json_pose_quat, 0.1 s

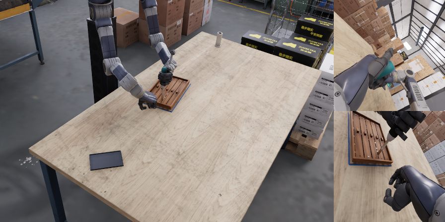R 519 -358 63, 0 0 -100, 48 88 0, 4, tips 18 33 106, 18 61 108, 6 44 75, -10 40 66, -21 39 60. L 490 -250 213, -29 -93 23, -96 29 -4, 0, tips 64 -97 78, 21 -39 84, 5 -31 74, -11 -29 66, -29 -47 76. Base. Camera 1277 -1450 1115, -40 68 -62, 83 55 7
{"right": {"position": [0.519, -0.358, 0.063], "rotation": [0.001, 0.247, 0.969, 0.000], "gripper": 0.004, "thumb": [0.018, 0.033, 0.106], "index": [0.018, 0.061, 0.108], "middle": [0.006, 0.044, 0.075], "ring": [-0.010, 0.040, 0.066], "little": [-0.021, 0.039, 0.060]}, "left": {"position": [0.490, -0.250, 0.213], "rotation": [0.622, 0.359, -0.508, 0.477], "gripper": 0.000, "thumb": [0.064, -0.097, 0.078], "index": [0.021, -0.039, 0.084], "middle": [0.005, -0.031, 0.074], "ring": [-0.011, -0.029, 0.066], "little": [-0.029, -0.047, 0.076]}, "base": [0.000, 0.000, 0.000]}

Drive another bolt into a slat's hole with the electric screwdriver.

{"right": {"position": [0.519, -0.358, 0.062], "thumb": [0.017, 0.034, 0.106], "index": [0.018, 0.060, 0.108]}, "left": {"position": [0.490, -0.249, 0.209], "rotation": [0.624, 0.359, -0.504, 0.477], "thumb": [0.065, -0.095, 0.080], "index": [0.021, -0.039, 0.078], "middle": [0.006, -0.034, 0.068], "ring": [-0.011, -0.030, 0.062], "little": [-0.029, -0.047, 0.074]}}
